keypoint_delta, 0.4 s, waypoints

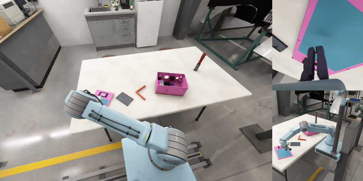R -321 752 442, 29 94 20, -85 34 -39, 6. Base. Camera 1563, 0 78 63, 100 0 0

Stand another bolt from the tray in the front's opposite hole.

R437488482464517470468504493
